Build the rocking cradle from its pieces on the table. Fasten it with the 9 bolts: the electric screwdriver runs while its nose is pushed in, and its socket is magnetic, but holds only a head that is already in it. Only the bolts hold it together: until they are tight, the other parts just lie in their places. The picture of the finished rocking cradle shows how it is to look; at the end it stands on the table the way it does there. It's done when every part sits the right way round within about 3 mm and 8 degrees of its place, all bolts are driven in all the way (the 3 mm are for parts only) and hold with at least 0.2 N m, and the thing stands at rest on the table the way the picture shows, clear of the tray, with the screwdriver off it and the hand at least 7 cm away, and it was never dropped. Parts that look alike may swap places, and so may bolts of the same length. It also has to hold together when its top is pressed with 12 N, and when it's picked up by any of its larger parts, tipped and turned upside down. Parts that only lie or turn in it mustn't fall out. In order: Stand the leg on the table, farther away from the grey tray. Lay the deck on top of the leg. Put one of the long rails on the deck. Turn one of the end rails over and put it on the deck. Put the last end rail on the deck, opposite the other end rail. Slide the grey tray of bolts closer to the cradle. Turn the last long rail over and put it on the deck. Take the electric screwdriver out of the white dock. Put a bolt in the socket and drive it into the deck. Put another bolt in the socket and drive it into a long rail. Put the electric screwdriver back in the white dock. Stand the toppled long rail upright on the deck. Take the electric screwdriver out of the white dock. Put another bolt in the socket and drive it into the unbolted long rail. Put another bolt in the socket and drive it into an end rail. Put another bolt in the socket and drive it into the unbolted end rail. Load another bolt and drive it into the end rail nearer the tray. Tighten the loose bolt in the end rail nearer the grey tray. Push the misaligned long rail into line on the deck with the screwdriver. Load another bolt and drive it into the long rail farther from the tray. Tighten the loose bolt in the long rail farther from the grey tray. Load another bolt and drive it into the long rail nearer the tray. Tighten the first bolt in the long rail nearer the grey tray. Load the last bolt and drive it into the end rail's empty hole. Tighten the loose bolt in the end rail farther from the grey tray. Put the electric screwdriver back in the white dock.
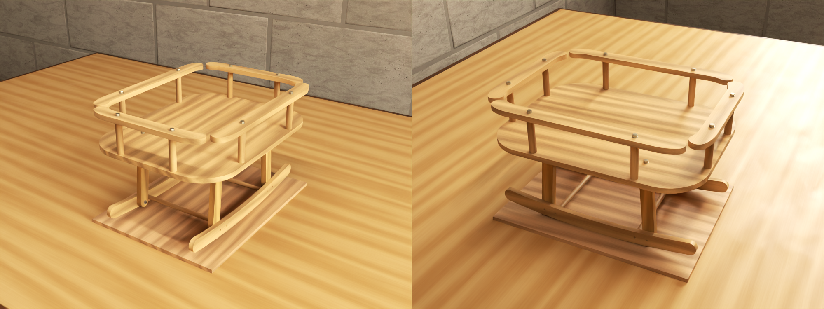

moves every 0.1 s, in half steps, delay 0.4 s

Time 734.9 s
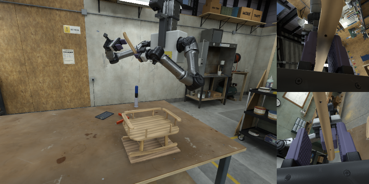C515 R469475496572501430450570449042e430501605 L493492497427502569452570447021e594536469

L500500500 B501502491
B501504482
B502507467
B503509453
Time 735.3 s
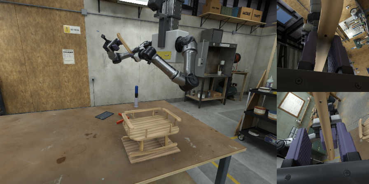C515 R461475505562501422444570456042e436501618 L484492503437502578446570454021e581536463

B504512442
B504514433
B503516428
B502516426
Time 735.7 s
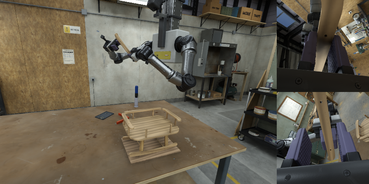C515 R457475511557501418441570460042e439501624 L480492507443502582443570458021e576536460

B501516427
B500514432
B500513439
B500511448
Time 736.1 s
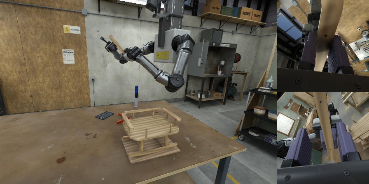C515 R449475526541501409435570471042e453501642 L471492519458502591436570469021e555536456

B499508460
B499505474
B499502489
hold
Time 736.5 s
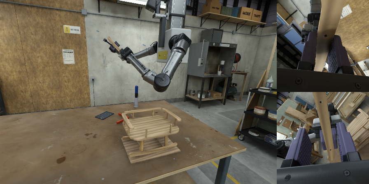C515 R445475548520501402430570487042e472501659 L465492536479502598431570484021e535536455

hold
hold
hold
hold
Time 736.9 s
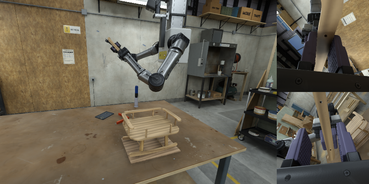C515 R445475555513501401429570491042e482501665 L464492541485502599430570488021e526536457

hold
hold
hold
hold
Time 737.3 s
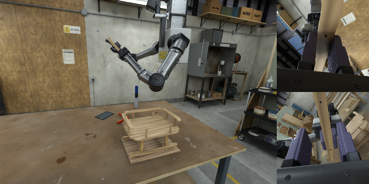C515 R445475555514501401429570491042e482501665 L464492541485502599430570488021e527536457

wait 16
L501500499499500499500
L508494485490500493500
L515490470484498485500
L528498445475498479500
L541512427473498476500
L546528417474496478500
L544538418475496479500
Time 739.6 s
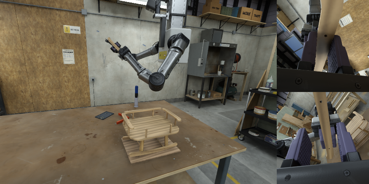C515 R445475555514501401429570491042e482501665 L465491539485507599433572485021e527535455

L546540420477496481500
L546538420478496482500
L543542417478496482500
L542544415478494482500
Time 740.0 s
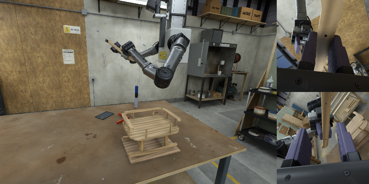C515 R445475555514501401429570491042e482501665 L473495523485528595446578468021e534526439

L543544417478494485500
L544546418479494486500
L544548418481492485500
L540550417481492485500
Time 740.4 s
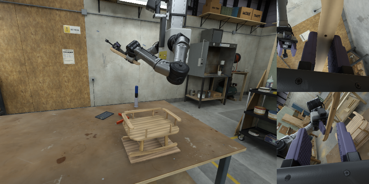C515 R445475555514501401429570491042e482501665 L482503508487543589457578456021e549517425

L537550419479492486500
L536546421481492488500
L534540431484494488500e536374475
L528536442486494491500e505340482
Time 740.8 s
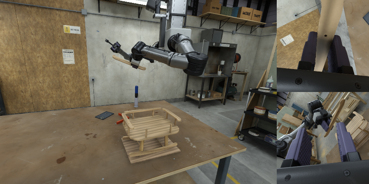C515 R445475555514501401429570491042e482501665 L493514488488559580470574440021e568504415

L522532447488494492500
L525536442485494492500
L535546429483492491500
L542546418482490489500
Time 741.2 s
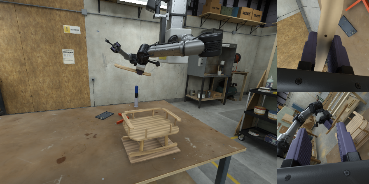C515 R445475555514501401429570491042e482501665 L499522474490569572479569431021e579482409

L545546416479488489500
L546548420479488489500
L546548420479490489500
L543548420479490489500
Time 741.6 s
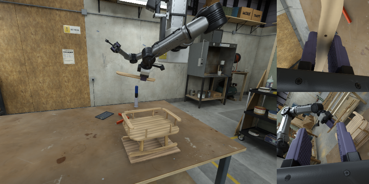C515 R445475555514501401429570491042e482500665 L505531461490577563486562423021e577454409

L540548420479488489500
L540548422478488491500
L541550424479488492500e490498501
L540554422479486492500
